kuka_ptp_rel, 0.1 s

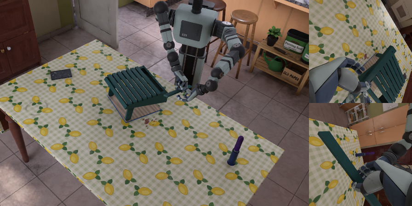R joints 130 -7 29 95 -5 5 -67, 554 73 238, 44 -4 -90, 22 97 6, 22, tips 13 24 104, 20 59 105, 5 58 104, -9 36 47. L joints 99 29 66 58 37 -52 28, 610 88 263, -24 -96 -16, -40 -5 91, 31, tips 13 -18 104, 20 -61 105, 5 -61 105, -8 -34 55. Torso joints 761. Base. Camera 1959 345 1449, -70 -21 -69, -35 93 7

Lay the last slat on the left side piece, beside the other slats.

R: GRIP(6.6)
L: PTP_REL {A1 0.24, A2 0.20, A3 -0.56, A4 -0.58, A5 0.03, A6 -0.88, A7 -0.42}
